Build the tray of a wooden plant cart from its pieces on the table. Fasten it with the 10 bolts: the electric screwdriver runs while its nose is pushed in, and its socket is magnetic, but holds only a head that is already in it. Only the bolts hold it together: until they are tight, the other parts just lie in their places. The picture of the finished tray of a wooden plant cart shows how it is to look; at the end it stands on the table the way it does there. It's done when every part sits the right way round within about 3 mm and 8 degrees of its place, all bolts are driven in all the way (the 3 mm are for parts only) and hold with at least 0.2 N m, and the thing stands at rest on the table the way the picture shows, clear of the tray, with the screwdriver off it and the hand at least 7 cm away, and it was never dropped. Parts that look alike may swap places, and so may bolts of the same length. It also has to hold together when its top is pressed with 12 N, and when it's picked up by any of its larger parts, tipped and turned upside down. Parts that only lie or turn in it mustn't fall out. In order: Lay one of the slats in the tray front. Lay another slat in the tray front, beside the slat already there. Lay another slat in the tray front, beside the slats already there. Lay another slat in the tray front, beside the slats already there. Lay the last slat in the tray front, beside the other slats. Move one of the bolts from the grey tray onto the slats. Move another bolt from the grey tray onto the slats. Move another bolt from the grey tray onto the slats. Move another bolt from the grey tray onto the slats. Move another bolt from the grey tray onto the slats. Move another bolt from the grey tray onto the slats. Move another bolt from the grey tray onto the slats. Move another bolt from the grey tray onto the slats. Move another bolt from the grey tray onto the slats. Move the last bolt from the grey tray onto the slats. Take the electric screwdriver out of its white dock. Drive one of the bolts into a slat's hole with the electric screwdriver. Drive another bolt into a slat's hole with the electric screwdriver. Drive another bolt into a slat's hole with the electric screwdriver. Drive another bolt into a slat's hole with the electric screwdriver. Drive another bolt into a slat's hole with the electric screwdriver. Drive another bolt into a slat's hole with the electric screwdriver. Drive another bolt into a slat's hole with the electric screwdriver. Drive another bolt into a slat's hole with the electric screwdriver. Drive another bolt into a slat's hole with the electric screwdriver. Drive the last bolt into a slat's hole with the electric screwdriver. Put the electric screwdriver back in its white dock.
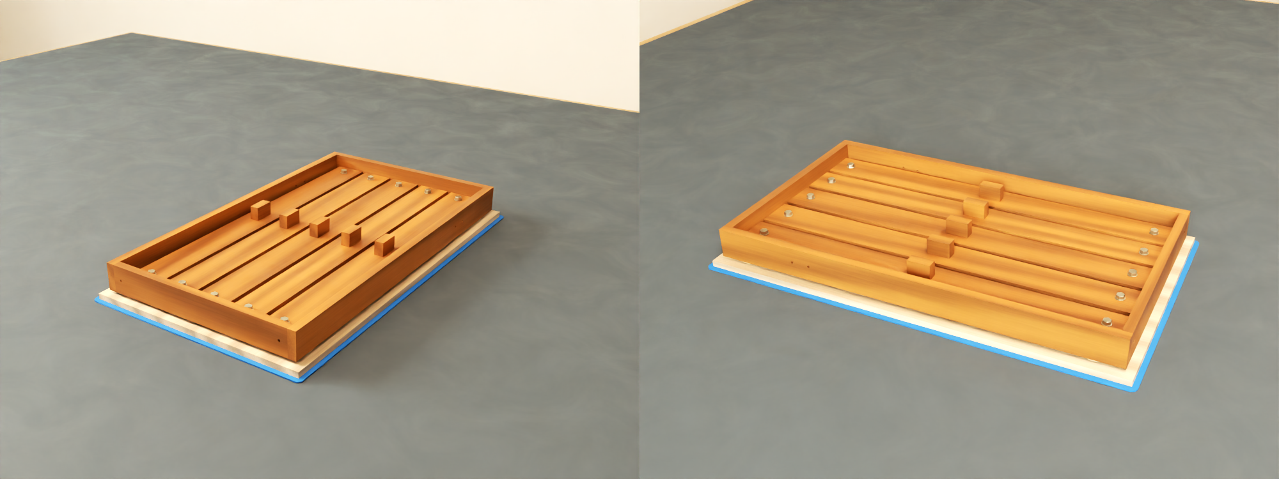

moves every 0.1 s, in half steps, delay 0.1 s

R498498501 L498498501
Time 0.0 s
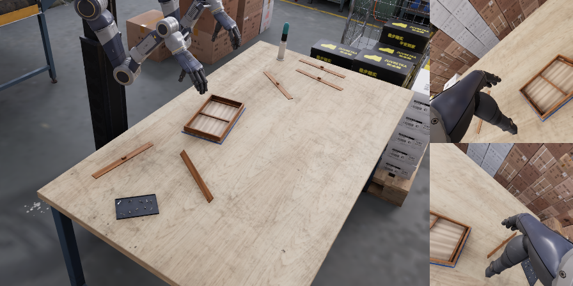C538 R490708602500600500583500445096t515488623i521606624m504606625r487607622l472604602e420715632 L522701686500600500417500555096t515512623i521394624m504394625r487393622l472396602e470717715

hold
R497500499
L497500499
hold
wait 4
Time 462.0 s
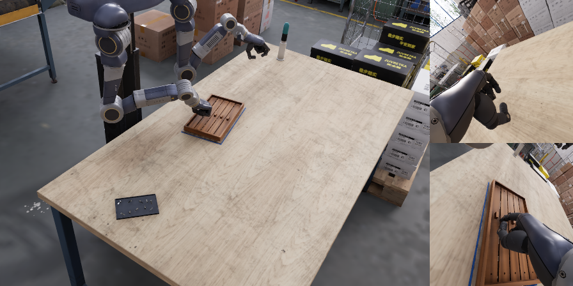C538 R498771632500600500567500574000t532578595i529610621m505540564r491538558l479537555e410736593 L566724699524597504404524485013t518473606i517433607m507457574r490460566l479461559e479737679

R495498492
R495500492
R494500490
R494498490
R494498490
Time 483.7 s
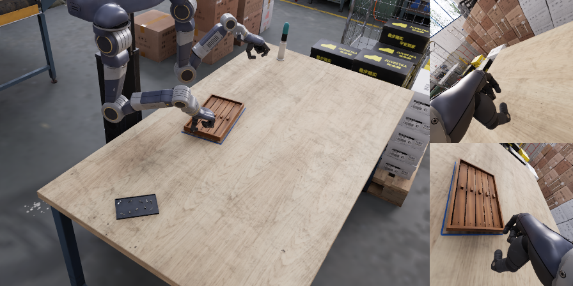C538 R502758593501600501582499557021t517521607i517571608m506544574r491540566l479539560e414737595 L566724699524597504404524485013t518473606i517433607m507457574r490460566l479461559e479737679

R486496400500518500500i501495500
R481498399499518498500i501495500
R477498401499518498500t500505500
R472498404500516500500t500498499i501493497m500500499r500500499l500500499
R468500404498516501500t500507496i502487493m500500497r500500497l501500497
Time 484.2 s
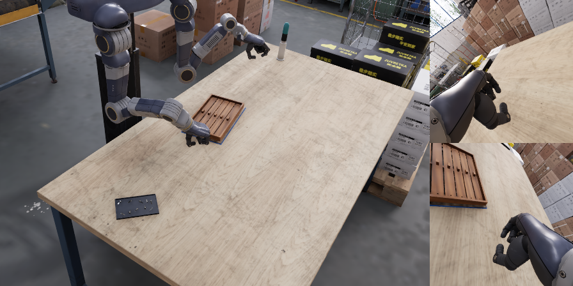C538 R498757565502600501591498542006t517532606i518561608m506544574r491540566l479539560e419737593 L566724699524597504404525485013t518473606i517433607m507457574r490460566l479461559e479737679

R465502404498518501500t502514492i503483489
R462504406500518500500t501513494i502489494m500500497r500500497l501501497
R457504409500518500500t500496504i498510506m500500502r500500502l500500502
R452506412500518500500t499495504m500500503l500500502
R448506414499516498500i498510505
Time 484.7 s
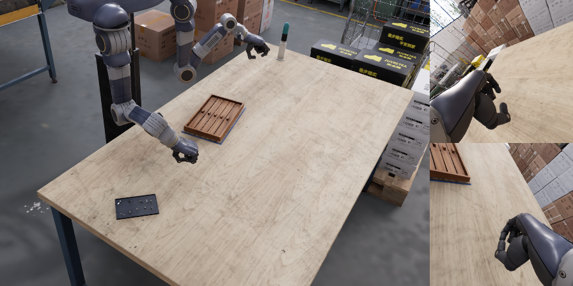C538 R487758539502600501596498526000t518537604i520554605m506544572r491540564l479539557e424736588 L566724699524597504404525485013t518473606i517433607m507457574r490460566l479461559e479737679

R443510418497516499500l500500501
R440512420498518501500l500500501
R437514424500518500500
R434516426500518500500
R430518431500518500500e512492471
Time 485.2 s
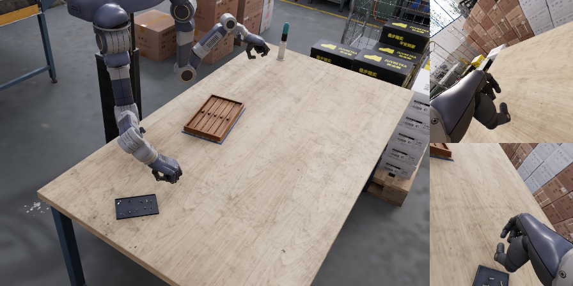C538 R471762517503600501599497510003t517534606i519561608m506544574r491540565l479539559e428735581 L566724699524597504404525485013t518473606i517433607m507457574r490460566l479461559e479737679

R426520436498518501500
R425522441498516501500
R423522445500516500500
R428522453499516498500
R437522464497514499500
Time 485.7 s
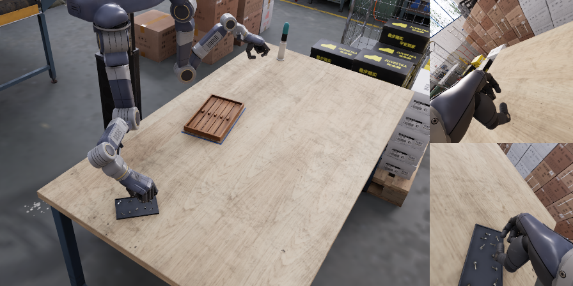C538 R451768500504600500600496494003t517534606i519561608m506544574r491540565l479539559e429733572 L566724699524597504404525485013t518473606i517433607m507457574r490460566l479461559e479737679

R452516476498510501500
R467510485498508501500
R483504492
R494500499
hold
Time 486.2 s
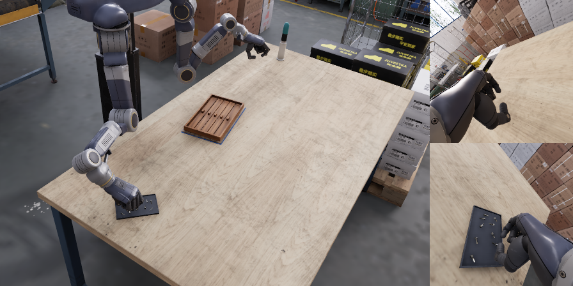C538 R442771495504600499599496487003t517534606i519561608m506544574r491540565l479539559e427732568 L566724699524597504404525485013t518473606i517433607m507457574r490460566l479461559e478737679

hold
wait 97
R498504501
R500516500500496500500
R501526497
R501526497500496500500
